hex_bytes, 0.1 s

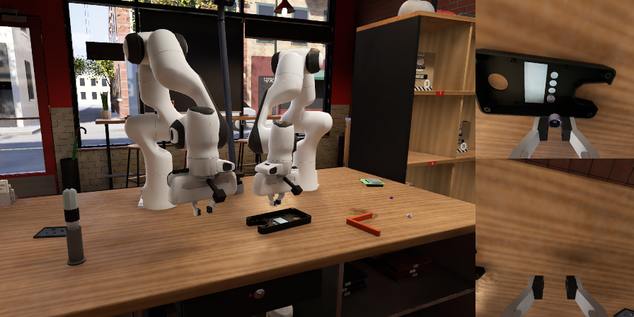R -97 310 865, -1 100 1, -85 0 -53, 26. L 136 366 1106, -7 100 -2, -79 -7 -61, 15. Camera 451, 0 18 98, 100 0 0

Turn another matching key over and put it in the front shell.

800800800800800800AB88018018688467FB86AE0D
